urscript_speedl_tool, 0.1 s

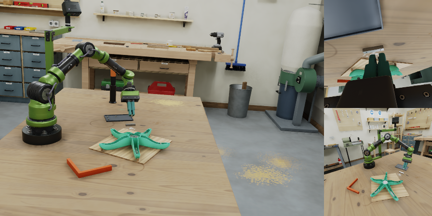R -122 572 1685, 18 79 -59, 96 0 29, 6. Camera 626, 2 30 95, 100 -7 0

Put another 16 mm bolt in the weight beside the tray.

speedl(in_tool([0.025, 0.017, 0.045, 0.01, -0.30, 0.01]), a=5)
rq_move(254)
